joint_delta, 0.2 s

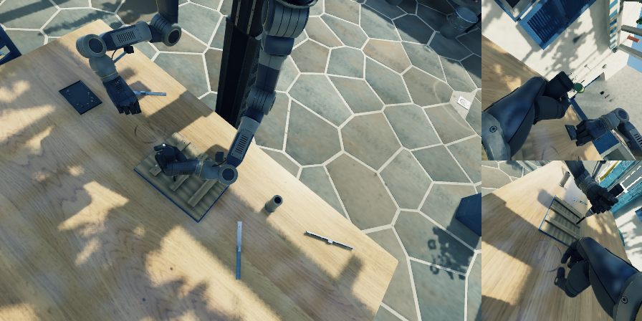R joints 16 11 -15 91 40 -96 -78, 402 -113 94, 0 0 -100, 11 99 0, 1, tips 18 35 106, 18 60 108, 6 43 74, -10 40 66, -21 39 60. L joints 43 10 -27 64 106 -79 -23, 472 114 196, -9 -99 5, -99 8 -13, 0, tips 36 -63 103, 20 -36 71, 6 -34 71, -9 -30 66, -21 -29 65. Torso joints 659. Base. Camera 665 458 907, -42 -15 -89, -63 76 17

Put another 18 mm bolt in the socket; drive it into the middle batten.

R500501500499500500501501t500500500i500500500m500500500r500500500l500500500 L498504500488505498493500t499498499i502492485m500491487r498488490l499488482 B500500500
